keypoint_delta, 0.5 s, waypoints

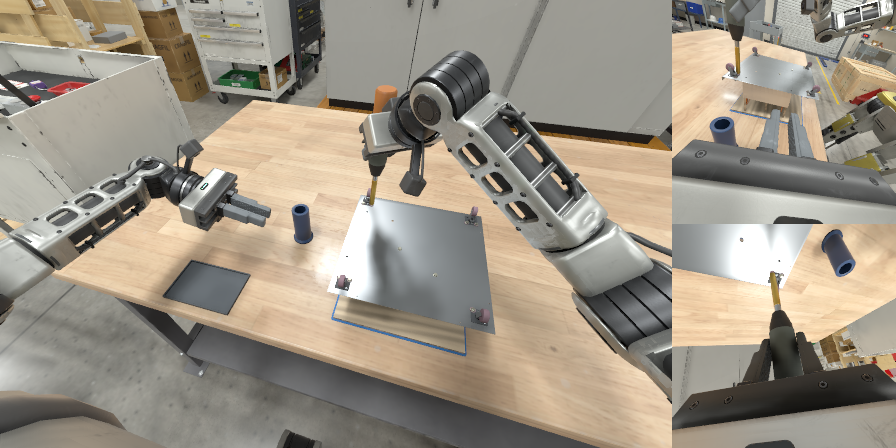R 77 263 436, -20 73 65, -96 -1 -28, 34. L -136 348 358, 94 25 -23, -24 1 -97, 13. Base. Head 16 46. Camera 507, 0 72 70, 100 0 0

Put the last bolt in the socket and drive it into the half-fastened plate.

R500505501467502488533502508 L500500500499500500499501501 B500500500 E501500
